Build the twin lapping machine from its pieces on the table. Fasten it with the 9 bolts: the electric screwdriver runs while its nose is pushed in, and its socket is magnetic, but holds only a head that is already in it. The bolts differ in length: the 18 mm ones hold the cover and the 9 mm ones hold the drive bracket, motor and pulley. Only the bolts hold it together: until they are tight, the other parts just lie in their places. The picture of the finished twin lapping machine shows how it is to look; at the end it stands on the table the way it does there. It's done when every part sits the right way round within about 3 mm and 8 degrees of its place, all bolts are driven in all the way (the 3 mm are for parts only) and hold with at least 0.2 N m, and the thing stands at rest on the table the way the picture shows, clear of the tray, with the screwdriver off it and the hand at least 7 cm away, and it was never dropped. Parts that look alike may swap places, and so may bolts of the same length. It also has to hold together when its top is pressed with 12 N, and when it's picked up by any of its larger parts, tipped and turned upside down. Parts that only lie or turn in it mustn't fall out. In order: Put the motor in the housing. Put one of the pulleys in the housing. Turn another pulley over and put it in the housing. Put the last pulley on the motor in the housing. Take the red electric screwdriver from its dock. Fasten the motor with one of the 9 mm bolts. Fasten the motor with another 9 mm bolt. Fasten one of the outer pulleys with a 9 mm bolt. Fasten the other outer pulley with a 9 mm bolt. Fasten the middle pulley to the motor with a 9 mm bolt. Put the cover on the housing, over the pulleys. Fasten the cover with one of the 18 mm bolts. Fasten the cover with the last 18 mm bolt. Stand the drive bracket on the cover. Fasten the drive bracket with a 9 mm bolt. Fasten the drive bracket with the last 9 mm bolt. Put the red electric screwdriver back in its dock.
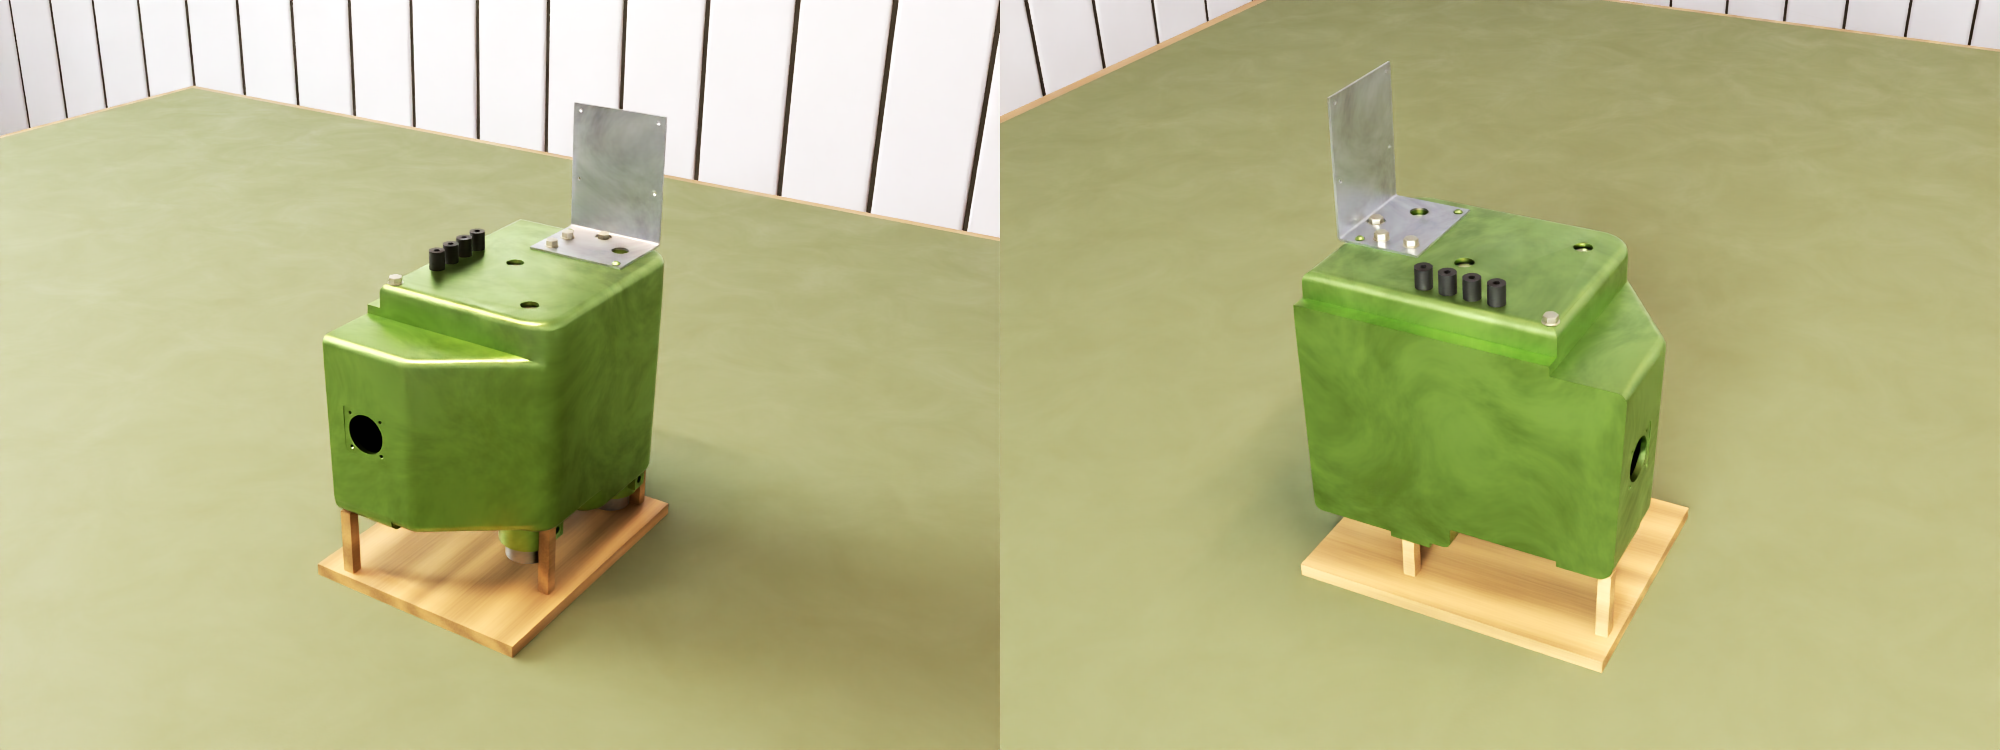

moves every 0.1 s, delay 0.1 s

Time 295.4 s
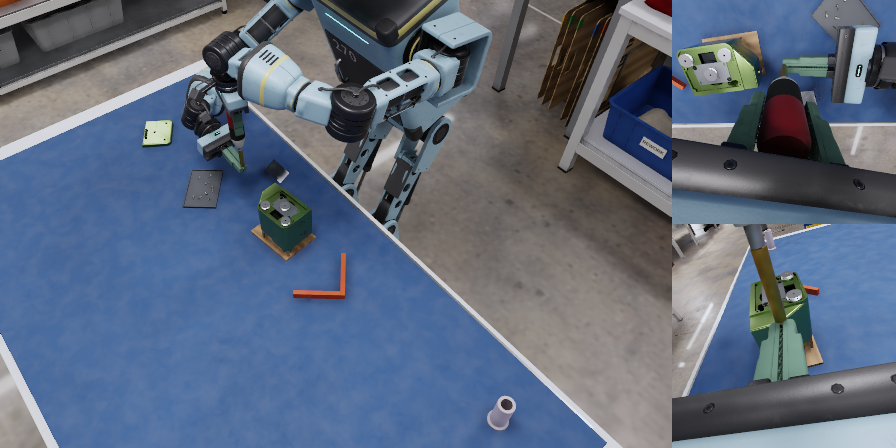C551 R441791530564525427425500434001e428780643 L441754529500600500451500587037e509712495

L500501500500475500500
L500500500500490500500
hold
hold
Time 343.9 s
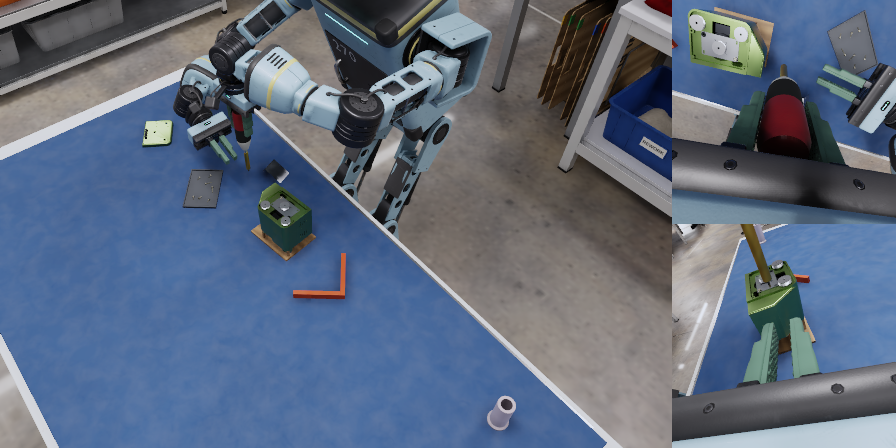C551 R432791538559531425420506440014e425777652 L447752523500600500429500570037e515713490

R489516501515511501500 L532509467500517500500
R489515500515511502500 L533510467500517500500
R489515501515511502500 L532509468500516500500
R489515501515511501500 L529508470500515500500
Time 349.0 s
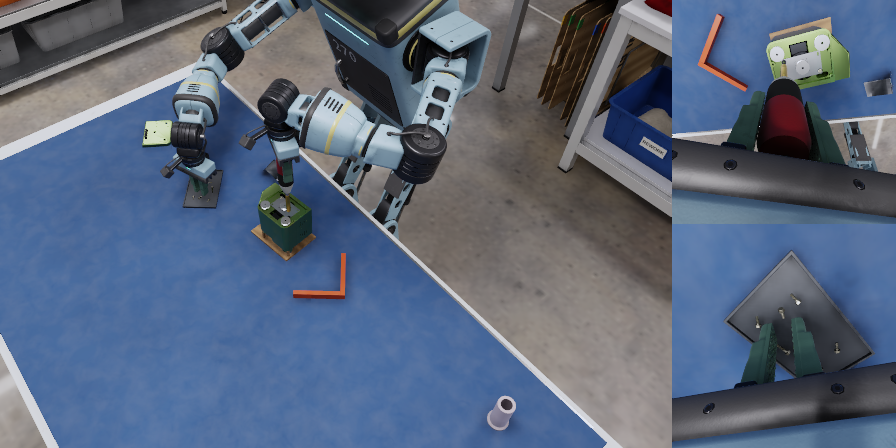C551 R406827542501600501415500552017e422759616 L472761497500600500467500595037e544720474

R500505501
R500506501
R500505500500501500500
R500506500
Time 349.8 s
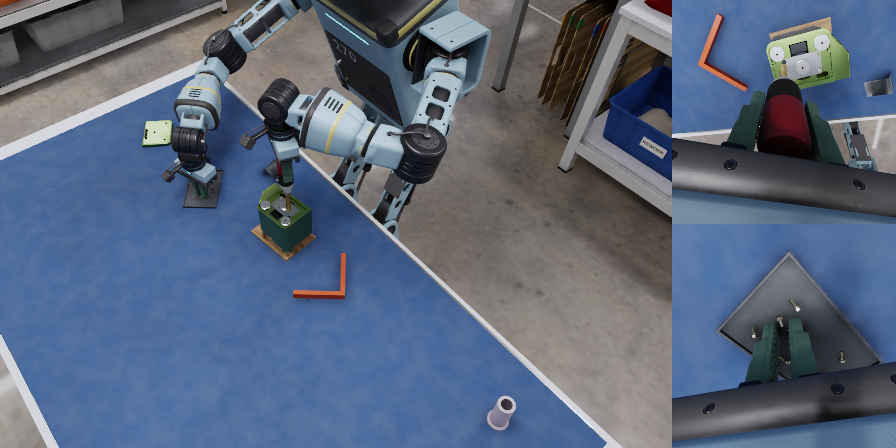C551 R406831543501600501416500554012e423761615 L472761497500600500467500595037e544720474

hold
hold
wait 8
R500500500500500500488
hold
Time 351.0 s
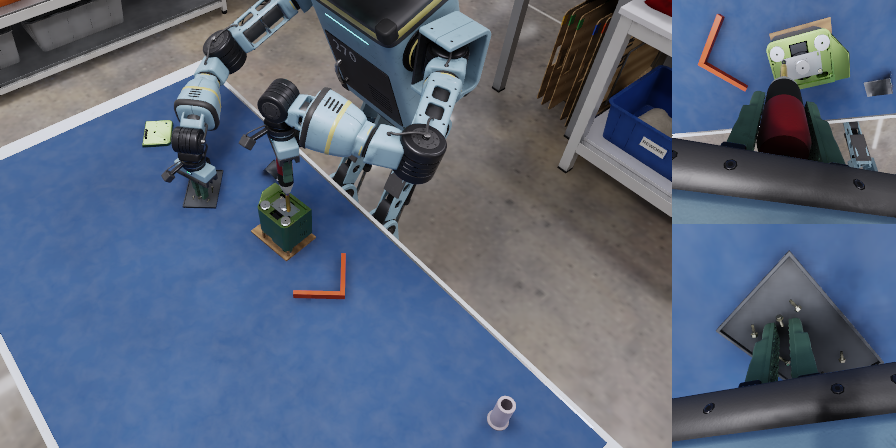C551 R406831543501600501416500554012e423761616 L472761497500600500467500595037e544720474

hold
hold
hold
hold
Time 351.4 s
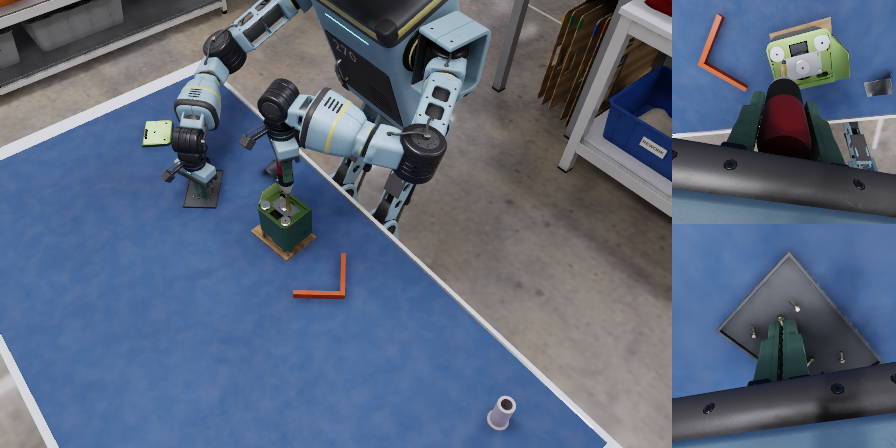C551 R406831543501600501416500554001e423761616 L472761497500600500467500595037e544720474

hold
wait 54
L500501500
L500502500
L500503500
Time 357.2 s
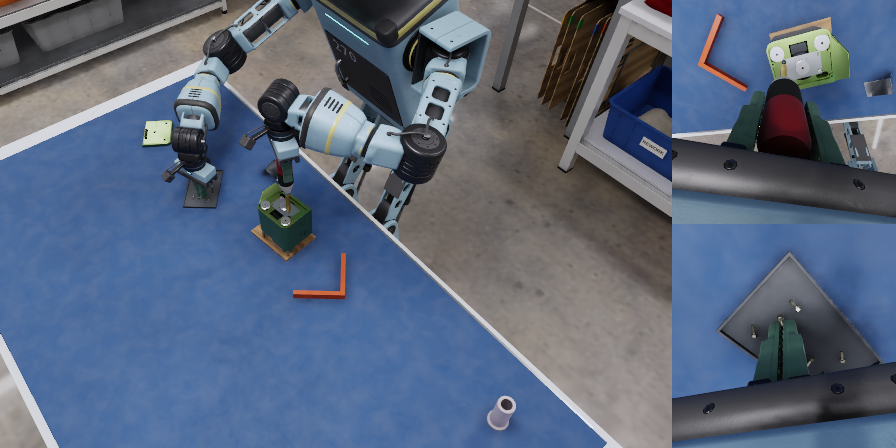C551 R406831543501600501416500554001e423761616 L472761497500600500467500595037e544720474

L499503500
L500504500
L500504500
L500504500
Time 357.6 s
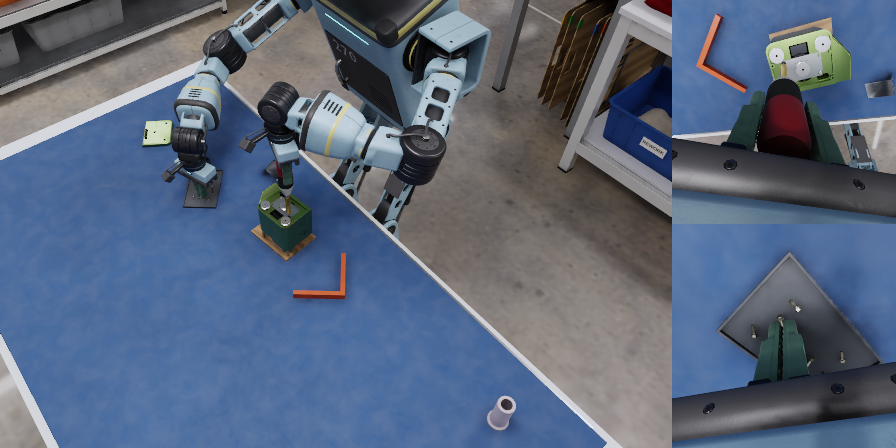C551 R406831543501600501416500554001e423761616 L472763497500600500467500595037e544721474

L500504500
L500504500
L500503500
L500499500
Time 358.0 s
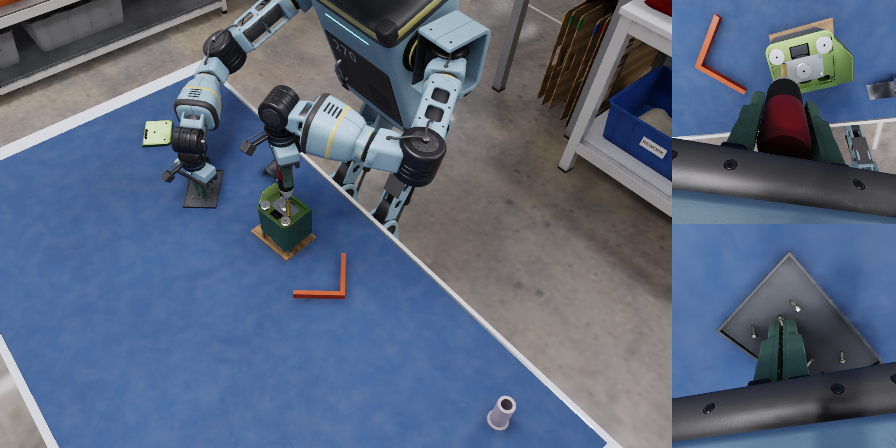C551 R406831543501600501416500554001e423761616 L472765497500600500467500595037e545722474

hold
hold
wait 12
L500499501
L500500501
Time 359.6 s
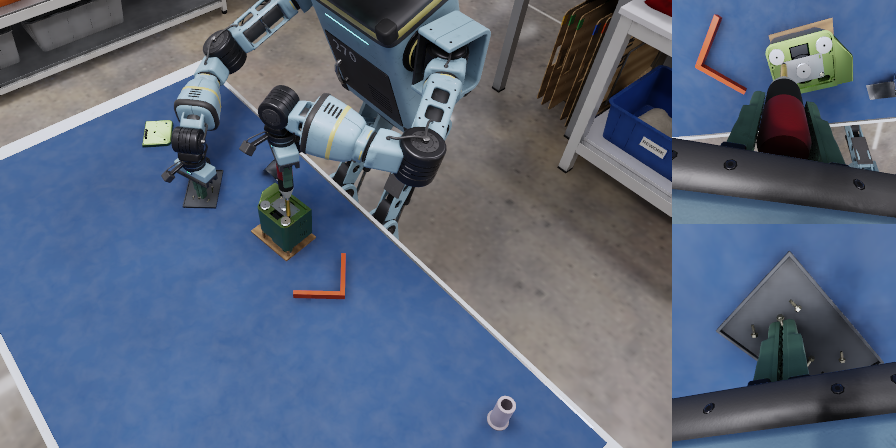C551 R406831543501600501416500554001e423761616 L472765497500600500467500595037e545722474

hold
L499501500
hold
L500500500
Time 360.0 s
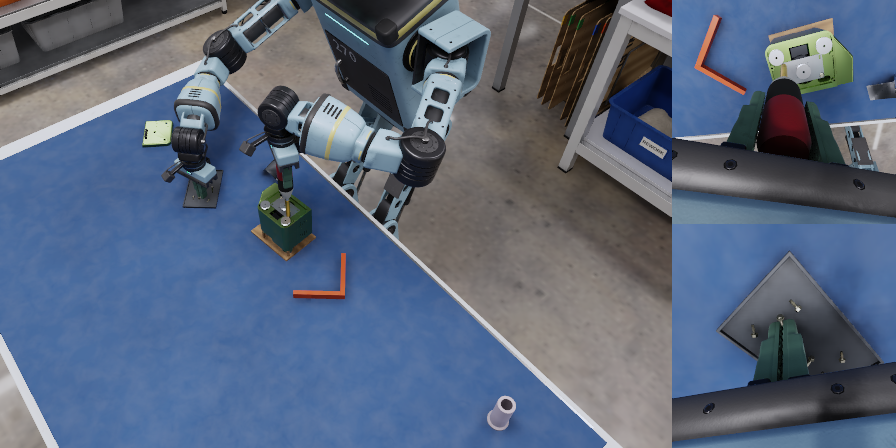C551 R406831543501600501416500554001e423761616 L472766497500600500467500595037e544723474

hold
L501500500
hold
hold
hold
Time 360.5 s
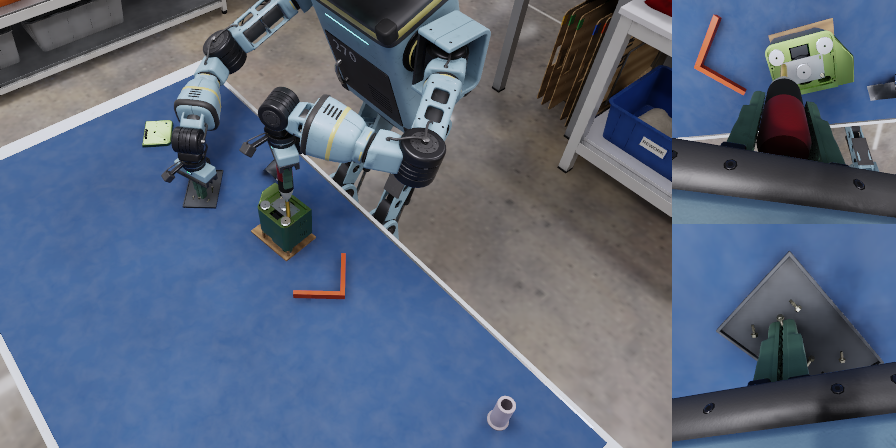C551 R406831543501600501416500554001e423761616 L472766497500600500467500595037e545723474

hold
hold
Le498511501
hold
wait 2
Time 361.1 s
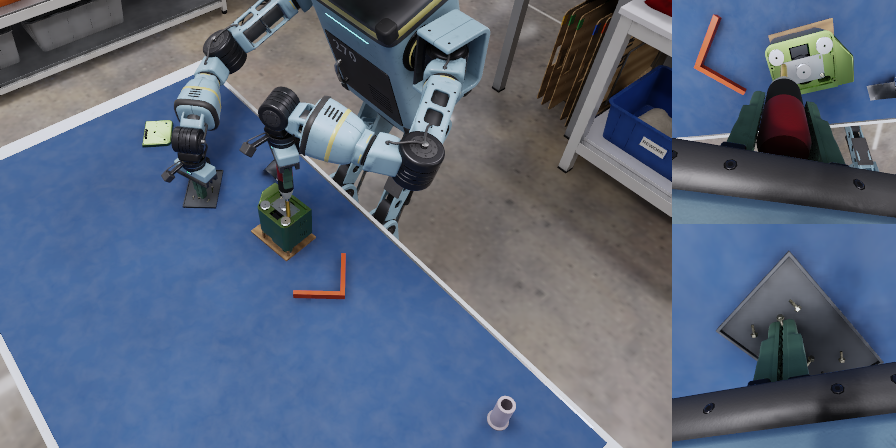C551 R406831543501600501416500554001e424760615 L472766497500600500467500595037e544726474

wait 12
L500501501
L500504501
L500506500
L500507500
L500506500
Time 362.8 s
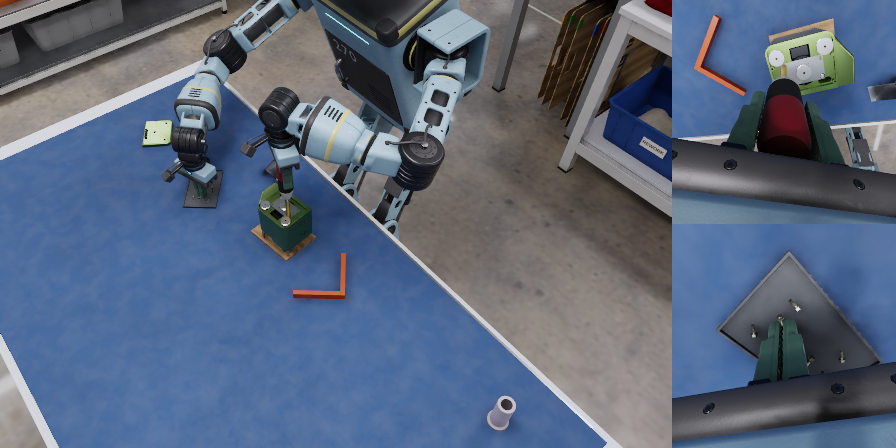C551 R406831543501600501416500554001e424760615 L472767497500600499467501595037e544726474

hold
L500506500
hold
L500507500
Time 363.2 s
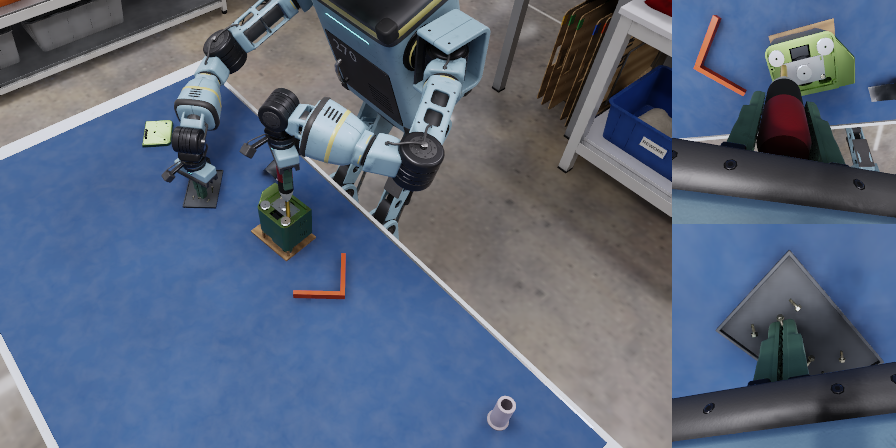C551 R406831543501600501416500554001e424760615 L472767497500600499467501595037e544726474

hold
hold
hold
hold
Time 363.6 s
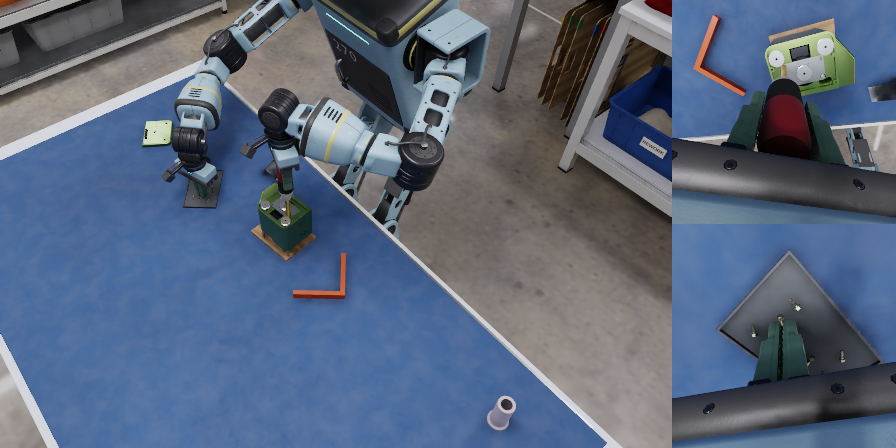C551 R406831543501600501416500554001e424760615 L472767497500600499467501595037e544726474

hold
hold
hold
hold
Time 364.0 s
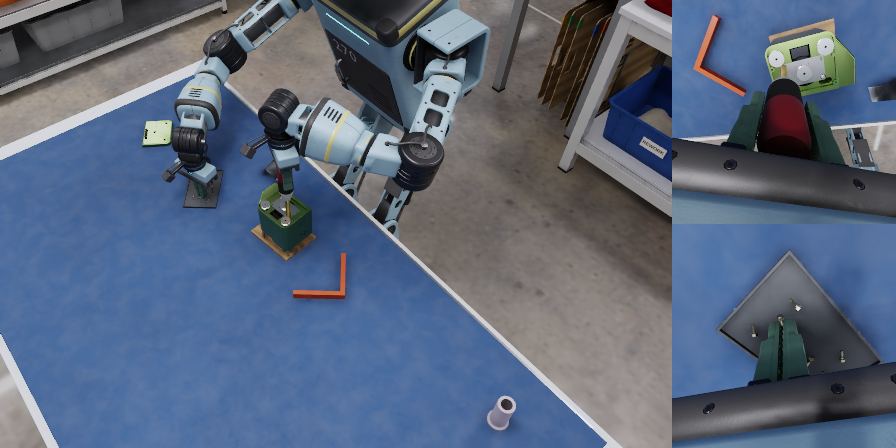C551 R406831543501600501416500554001e424760615 L472767497500600499467501595037e544727474

L500507500
hold
hold
hold
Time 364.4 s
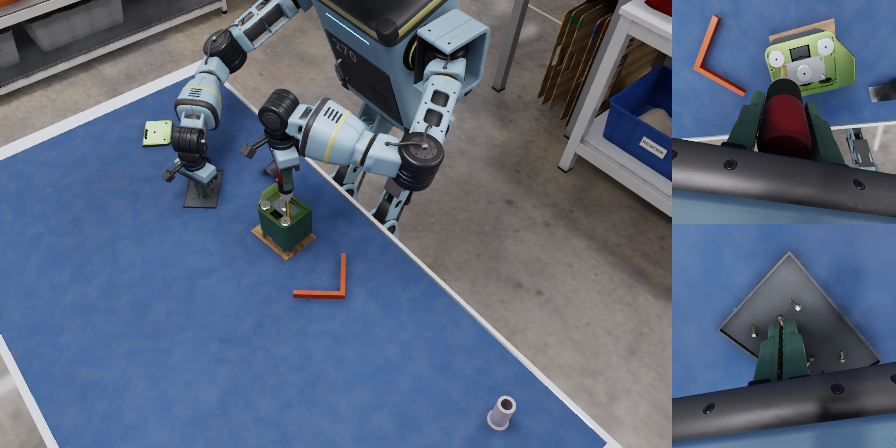C551 R406831543501600501416500554001e424760615 L472768497500600499467501594037e544727474

hold
L500507500
hold
hold
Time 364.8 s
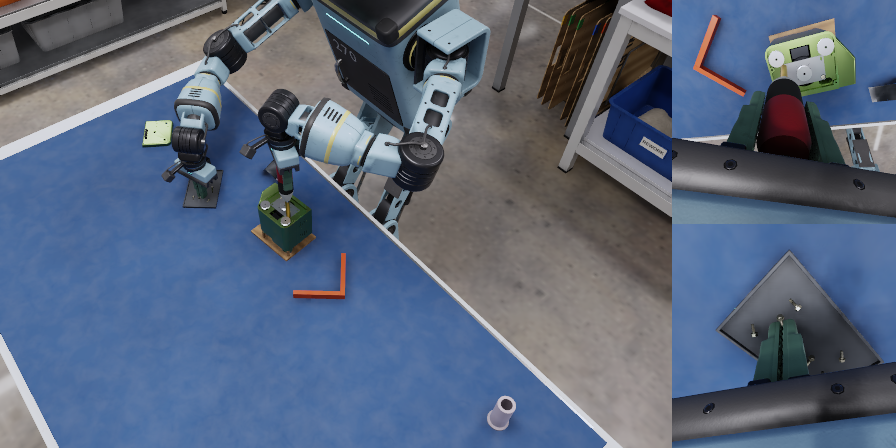C551 R406831543501600501416500554001e424760615 L472768497500600499467501595037e544727474

L500507500
hold
hold
hold
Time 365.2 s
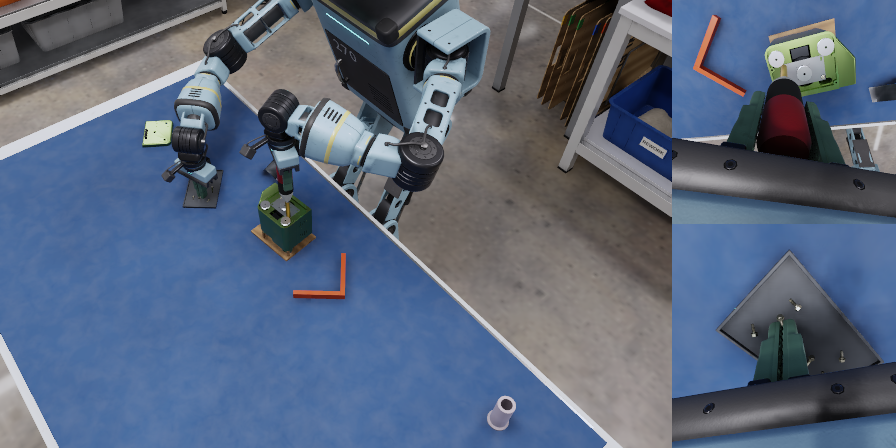C551 R406831543501600501416500554001e424760615 L472768497500600499467501594037e544727474

L500507500
hold
hold
hold
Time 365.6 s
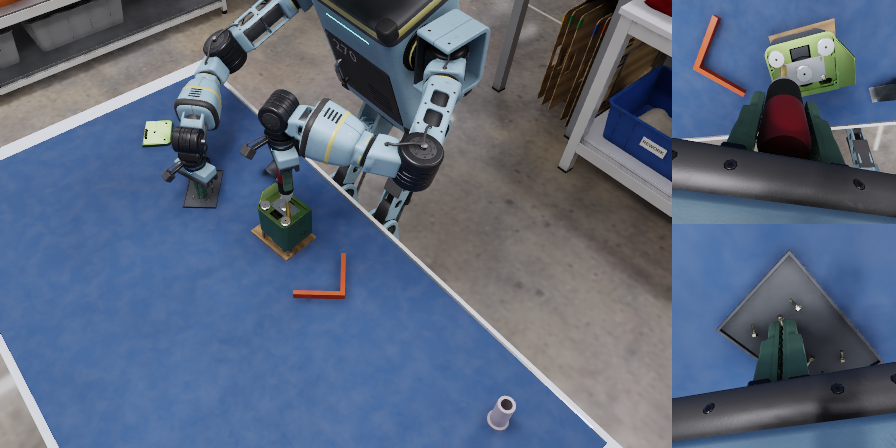C551 R406831543501600501416500554001e424760615 L472768497500600499467501594037e544727474

L500507500
hold
hold
Le496532504
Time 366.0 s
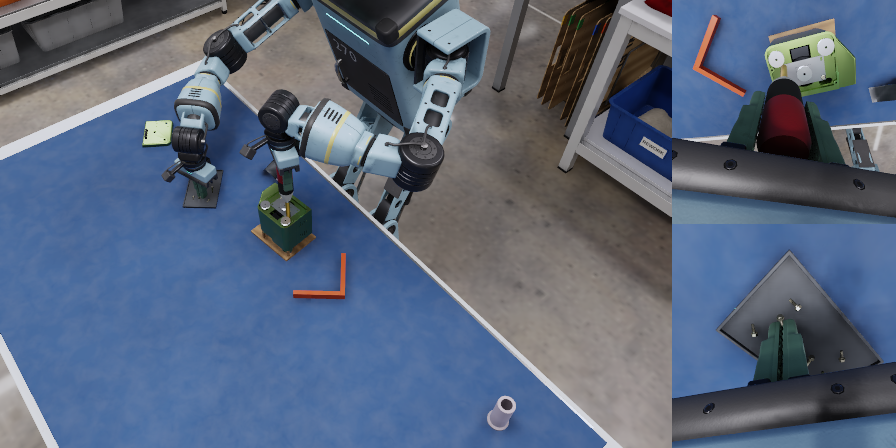C551 R406831543501600501416500554001e424760615 L472768497500600499467501594037e544727474

hold
L500505500
L500501500e502496499
L500497500
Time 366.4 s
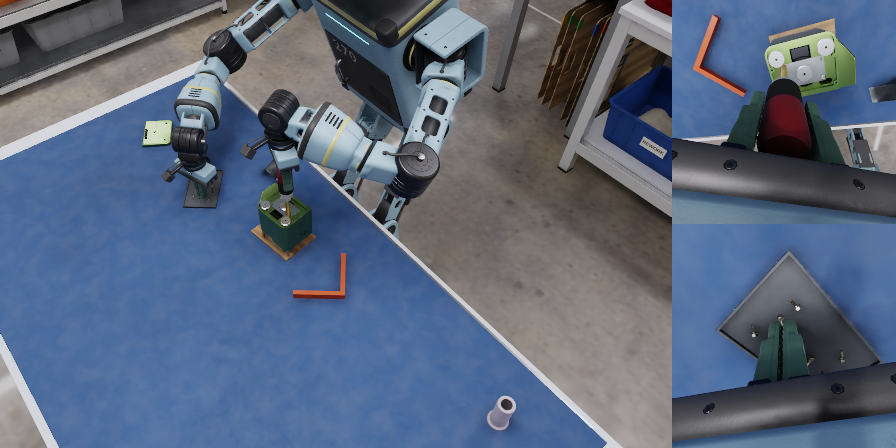C551 R406831543501600501416500554001e423761616 L472768497500600499467501594037e543734475

L500494500e502490498
R500498500 L500494500
R500494500 L501492500e502488499
R501489500498499500500 L500489502e501484499
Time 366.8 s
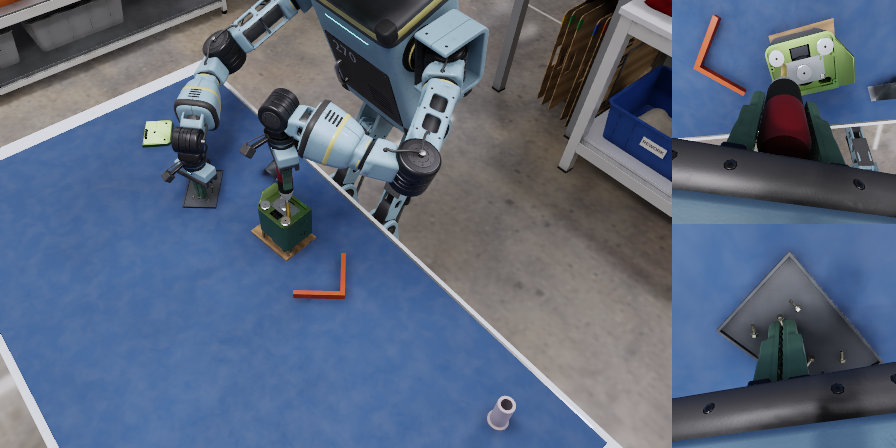C551 R406831543501600501416500554001e423761616 L472766497500600500467500595037e543731474

R504486499496497500500 L497488503500498500500e498481500
R507486497493494499500 L492486508500495500500e492479502
R509485494489491499500 L485483516500492500500
R511488495487490499500 L480484523500490500500e476480510
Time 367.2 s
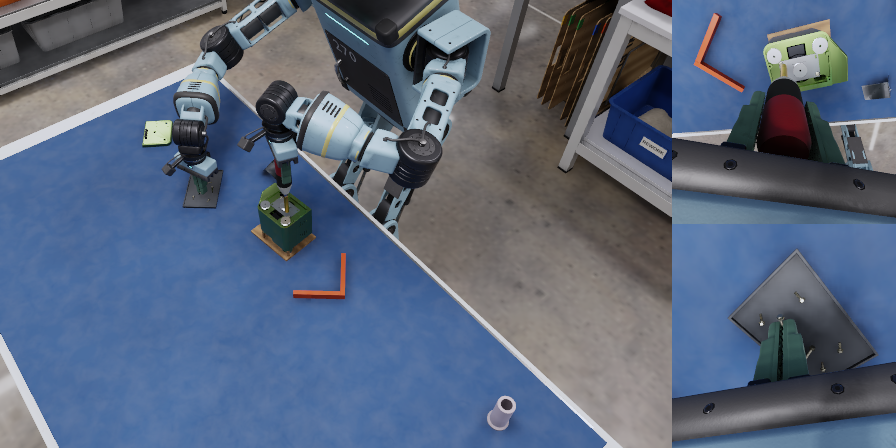C551 R407825542501600495413503549001e421759620 L470761498500600500464500593037e542723474

R512488494485489498500 L475485528500487500500e472477514
R512488494485489498500 L473484530500485500500
R513489494485489499500 L472486531500485500500
R513489494485488499500 L472487530500485500500
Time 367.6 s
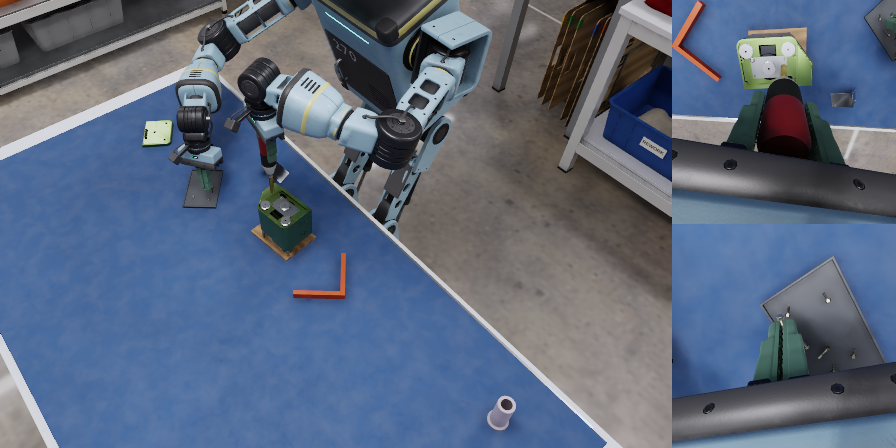C551 R412819539505597475407514533001e418760629 L460755509500600500447500585037e530715480

R514488494484488499500 L471485530500485500500
R513488494484489499500 L473485529500486500500
R514489494485489499500 L476486528500488501500
R514487493485488498500 L481489522500490501500
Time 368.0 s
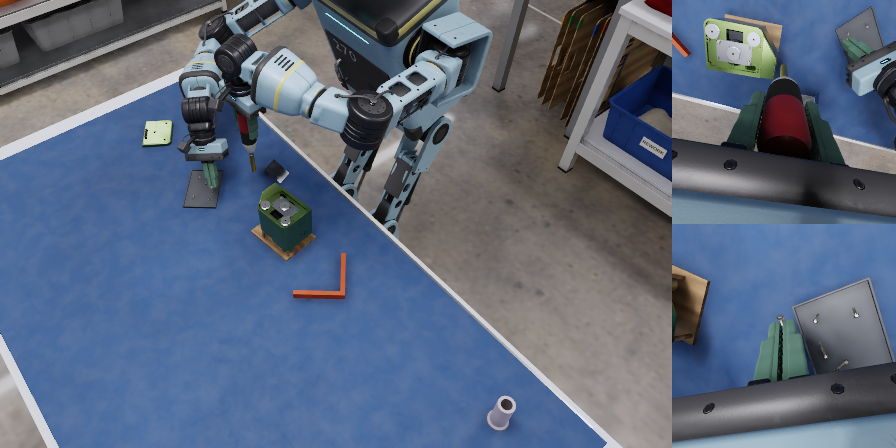C551 R418815537513588455403520513001e417763638 L448749522501600500430501571037e516710490

R514487494485488498500 L487492514500493500500
R514487494485489499500 L493496508500496500500
R514488495485489499500 L498498503
R514486495484488499500
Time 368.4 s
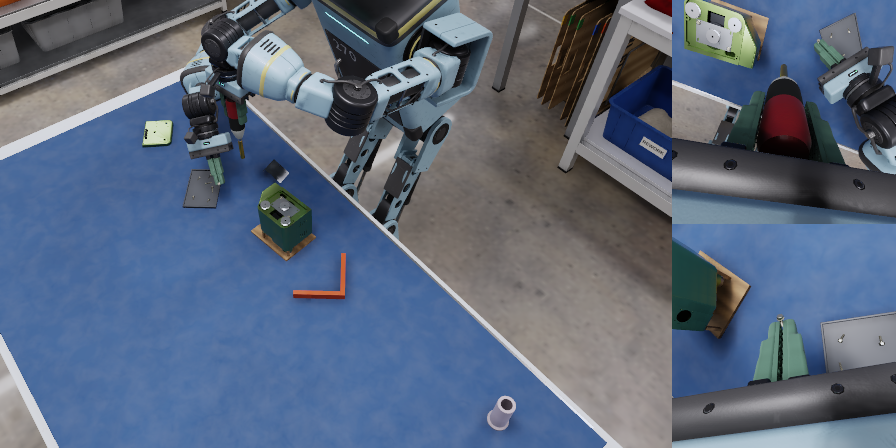C551 R423810535522578441403523494001e418766644 L442746529501600500423500563037e509708496

R514485495484488499500
R514486495485489499500
R514486496485489499500
R514487497485488499500
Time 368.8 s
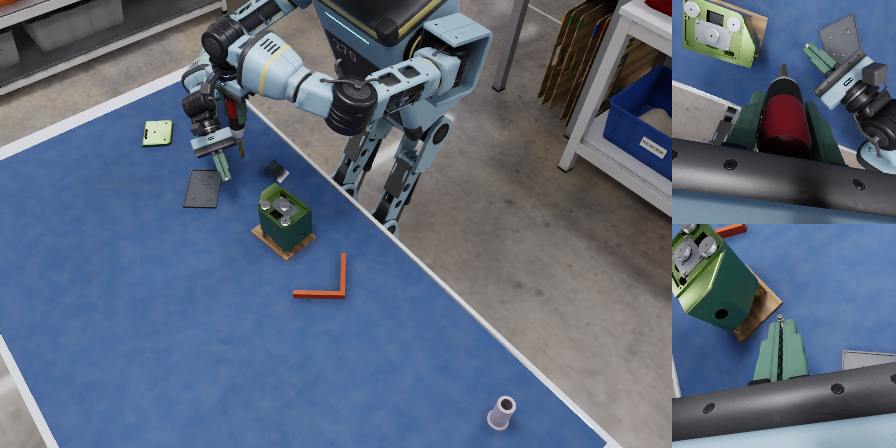C551 R429803532536561429407520470001e420770647 L442746529500600500422500563037e510708496

R514487497485488499500
R514486497485489499500
R515486497485489499500
R514487497485489499500
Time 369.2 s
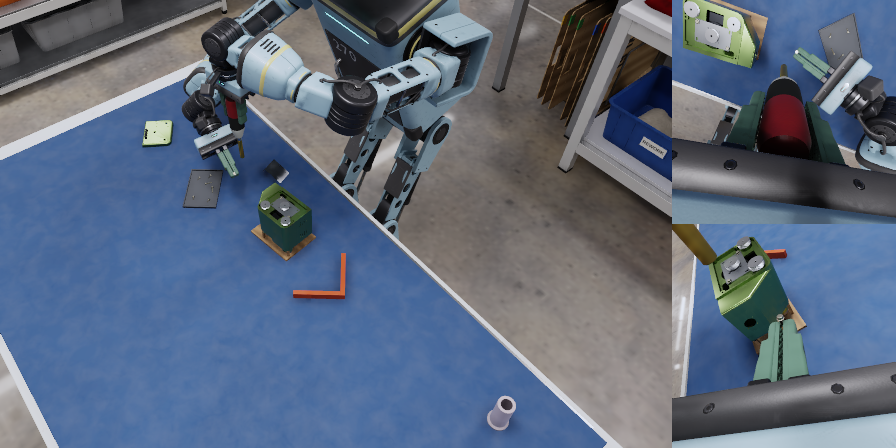C551 R435797531549543425414512451001e423775648 L442746529500600500422500563037e510708496

R513487497486489499500
R510490498489491499500
R507493498492494499500
R504496499495497499500
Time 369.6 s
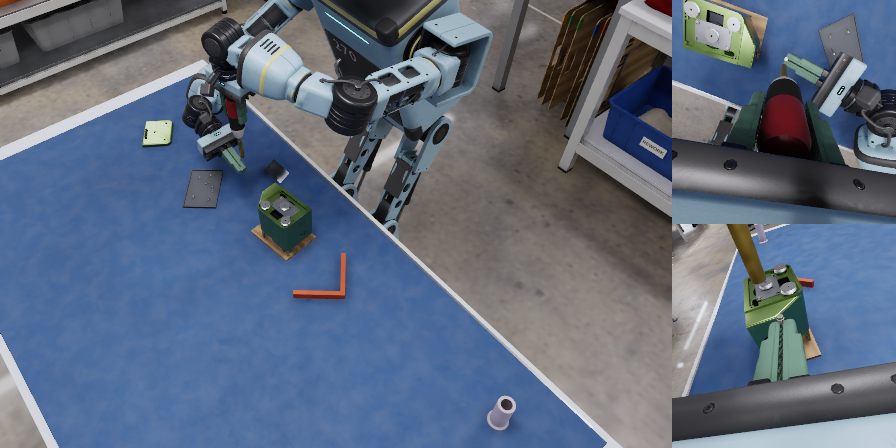C551 R441792530561528426423502437001e427779644 L442746529500600500422500563037e510708496

hold
hold
hold
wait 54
L500501500
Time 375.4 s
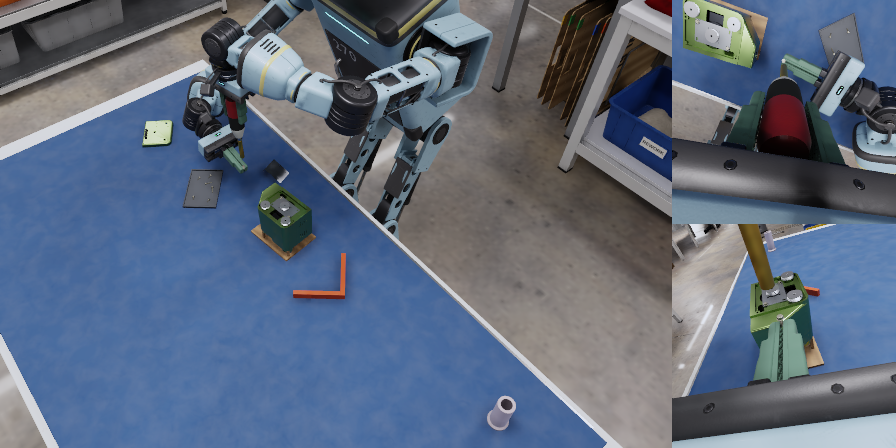C551 R442791529564524427424500435001e429780643 L442746529500600500422500563037e510708496

L500508500
L499513499
L499514499
L499510499
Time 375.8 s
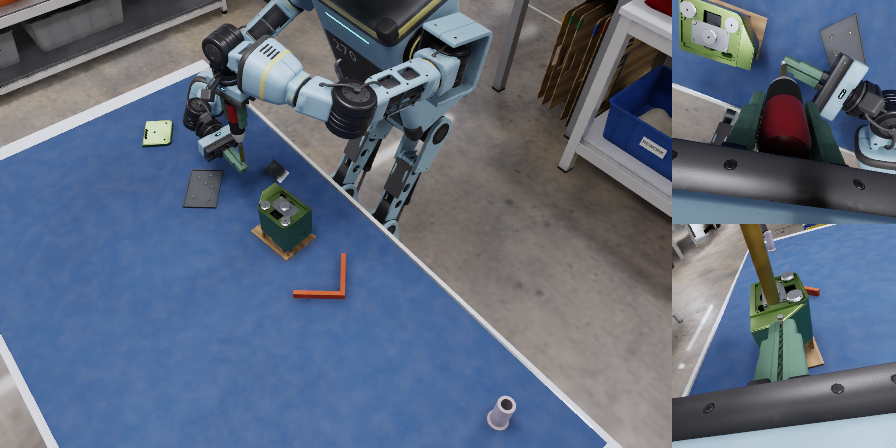C551 R442791529564524427424500435001e429780643 L442750529500600500422500563037e510710496

L500505499
L500502500
L500501500
hold
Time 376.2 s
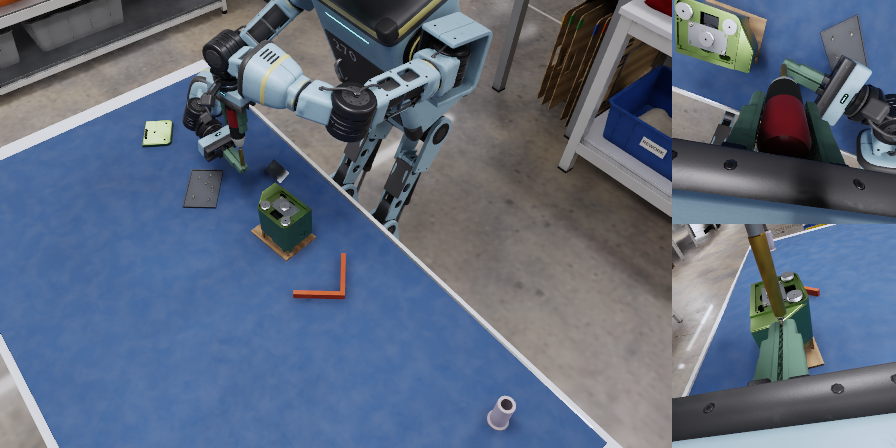C551 R442791529564524427424500435001e429780643 L441753529500600500422500563037e510712495

L501499500
hold
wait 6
L500499500500501500500
L500500500500508500500
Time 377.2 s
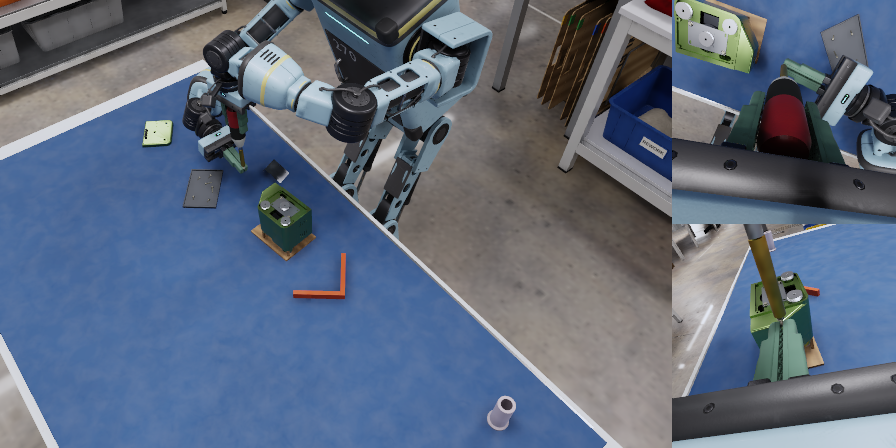C551 R442791529564524427424500435001e429780643 L442753529500600500422500563037e510712495

L500500500500515500500
L501500500500519500500
L501500500500519500500
L501500501500518500500
